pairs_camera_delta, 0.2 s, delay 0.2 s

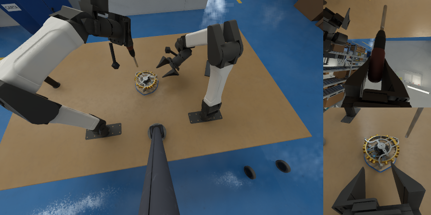R -5 -221 659, -73 52 44, -51 -85 17, 70. L -161 -311 521, 32 -46 82, -92 -36 16, 34. Camera 621, 0 -39 -92

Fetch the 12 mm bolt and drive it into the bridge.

R: position x=+14 y=-6 z=+8 rotation rx=+3.2 ry=+1.2 rz=-0.9 grip=-52 | L: position x=+13 y=+3 z=-8 rotation rx=+1.3 ry=+2.2 rz=-1.5 grip=-10
